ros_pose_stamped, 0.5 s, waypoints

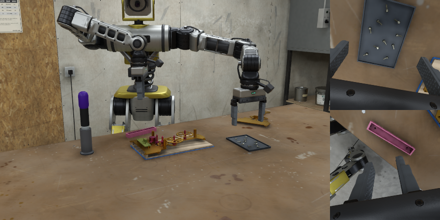R 364 41 157, 0 2 -100, 100 -8 0, 34. L 486 448 93, 0 1 -100, 43 -90 -1, 107. Base. Camera 1706 198 450, -97 -4 -25, -4 100 -1
right_pose: {position: {x: 0.3645, y: 0.0408, z: 0.1568}, orientation: {x: -0.734, y: -0.679, z: -0.007, w: 0.008}}
right_gripper: {position: 0.0338}
left_pose: {position: {x: 0.4856, y: 0.4481, z: 0.0926}, orientation: {x: -0.975, y: -0.223, z: 0.001, w: 0.004}}
left_gripper: {position: 0.1073}
base: {forward: 0.0000, left: 0.0000, turn_left: 0.000}

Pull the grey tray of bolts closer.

left_pose: {position: {x: 0.4841, y: 0.4540, z: 0.0126}, orientation: {x: -0.975, y: -0.224, z: -0.003, w: 0.003}}
